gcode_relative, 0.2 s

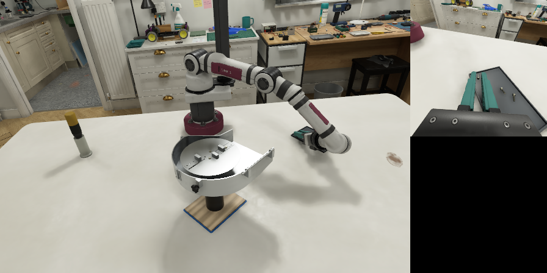R 135 370 18, -89 -15 -43, -17 99 0, 12. Camera 993 50 613, -83 -4 -56, 1 100 -9

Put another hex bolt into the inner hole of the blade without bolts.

G91 G1 X-0.1 Y0.4 Z-2.4
